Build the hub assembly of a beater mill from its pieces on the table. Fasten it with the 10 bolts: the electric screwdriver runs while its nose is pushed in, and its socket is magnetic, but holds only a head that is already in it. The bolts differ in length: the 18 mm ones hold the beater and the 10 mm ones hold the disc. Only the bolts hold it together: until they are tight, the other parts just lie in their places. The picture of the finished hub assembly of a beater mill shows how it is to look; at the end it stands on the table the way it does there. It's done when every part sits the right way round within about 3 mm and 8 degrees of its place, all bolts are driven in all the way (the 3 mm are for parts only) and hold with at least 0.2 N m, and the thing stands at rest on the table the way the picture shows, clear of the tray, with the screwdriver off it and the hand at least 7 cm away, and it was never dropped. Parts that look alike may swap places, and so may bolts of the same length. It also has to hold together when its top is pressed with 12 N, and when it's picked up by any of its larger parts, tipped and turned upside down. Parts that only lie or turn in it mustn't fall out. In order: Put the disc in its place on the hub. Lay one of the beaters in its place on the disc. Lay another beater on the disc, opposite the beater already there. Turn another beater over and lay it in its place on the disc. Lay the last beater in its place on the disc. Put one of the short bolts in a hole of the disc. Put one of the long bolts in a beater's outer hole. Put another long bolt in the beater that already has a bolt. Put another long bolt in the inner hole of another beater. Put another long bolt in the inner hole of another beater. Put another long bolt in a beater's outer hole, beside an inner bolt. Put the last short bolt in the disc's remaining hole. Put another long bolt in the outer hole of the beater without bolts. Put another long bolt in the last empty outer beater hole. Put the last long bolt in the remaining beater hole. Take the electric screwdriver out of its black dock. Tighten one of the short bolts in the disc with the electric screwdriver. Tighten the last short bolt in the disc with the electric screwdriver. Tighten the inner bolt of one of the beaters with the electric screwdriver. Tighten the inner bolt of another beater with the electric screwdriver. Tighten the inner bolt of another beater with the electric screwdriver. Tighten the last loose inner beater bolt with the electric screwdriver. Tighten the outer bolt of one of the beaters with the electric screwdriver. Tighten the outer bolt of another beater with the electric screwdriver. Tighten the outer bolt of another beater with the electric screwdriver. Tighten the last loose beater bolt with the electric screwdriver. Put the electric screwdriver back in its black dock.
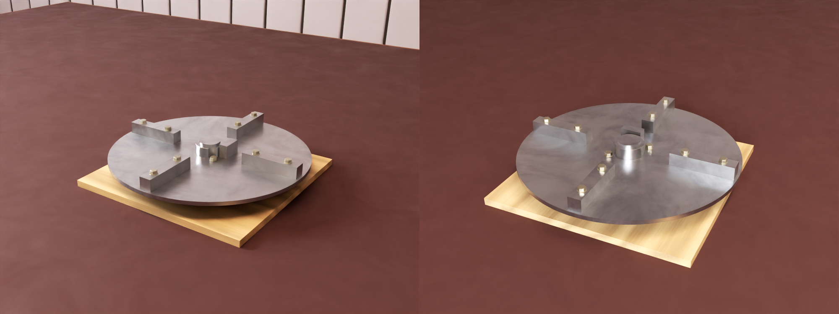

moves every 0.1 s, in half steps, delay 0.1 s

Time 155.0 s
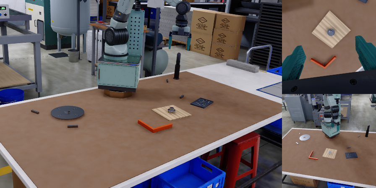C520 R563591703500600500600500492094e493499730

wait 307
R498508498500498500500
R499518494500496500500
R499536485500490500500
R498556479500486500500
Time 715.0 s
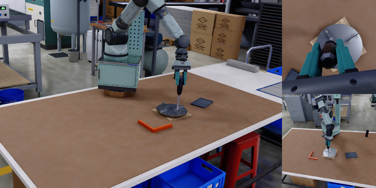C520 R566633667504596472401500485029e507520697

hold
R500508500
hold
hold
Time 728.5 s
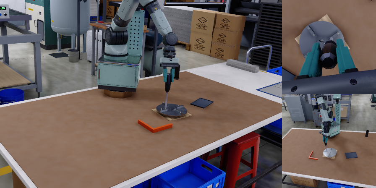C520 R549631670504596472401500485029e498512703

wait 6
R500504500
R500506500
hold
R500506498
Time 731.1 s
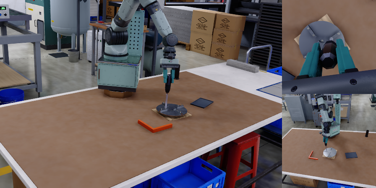C520 R550632670504596472401500485029e499512703

hold
hold
hold
R500506500
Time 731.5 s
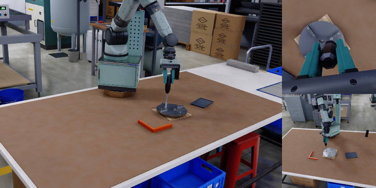C520 R550633670504596472401500485029e499512703

hold
hold
R498508500
hold
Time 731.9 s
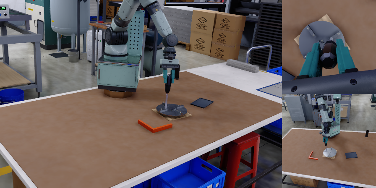C520 R550633670504596472401500485029e499512703

hold
hold
hold
hold
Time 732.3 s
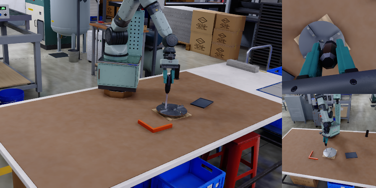C520 R550633670504596472401500484029e499512703

hold
hold
R500508500
hold
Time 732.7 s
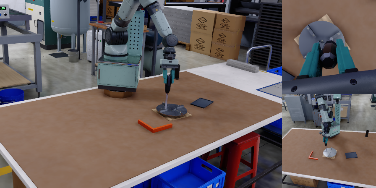C520 R550633670504596472401500484029e499513703

hold
hold
hold
R498508500
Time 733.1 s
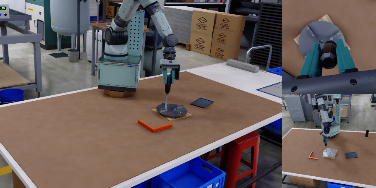C520 R550633670504596472401500485029e499513703

hold
hold
hold
hold
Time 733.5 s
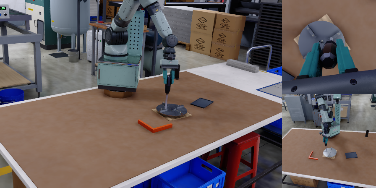C520 R550634670504596472401500485029e499513702

hold
hold
hold
R500508500
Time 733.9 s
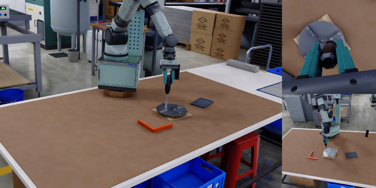C520 R550634670504596472401500485029e499513702

hold
hold
hold
hold
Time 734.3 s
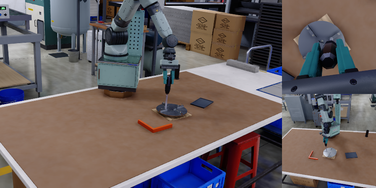C520 R550634670504596472401500484029e500513702

hold
hold
R498508500
hold
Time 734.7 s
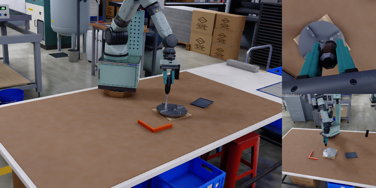C520 R550634670504596472401500485029e500513702

hold
R500506500
hold
hold
hold
